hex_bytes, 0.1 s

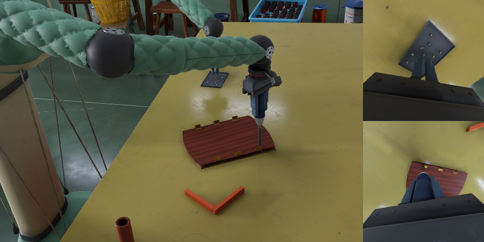R 194 722 1171, 1 100 -3, -75 -1 -66, 36. L 81 851 1741, -1 100 0, -100 -1 -10, 10. Camera 1655, -5 54 84, 100 9 0

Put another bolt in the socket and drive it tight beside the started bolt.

800800800800800800FFF7E77FB7BC800800800E89
